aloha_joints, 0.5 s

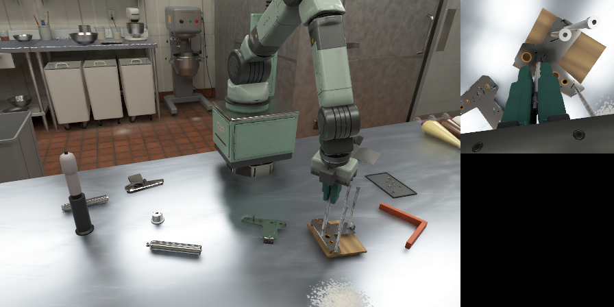R joints -3 44 -4 106 24 39 40, 445 17 134, -13 20 -97, 86 51 -1, 10. Camera 975 -466 579, -84 32 -44, 35 94 1
[-0.060, 0.776, -0.074, 1.858, 0.413, 0.676, 0.700, 0.10]

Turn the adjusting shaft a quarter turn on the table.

[-0.037, 0.765, -0.070, 1.915, 0.497, 0.613, 0.759, 0.00]
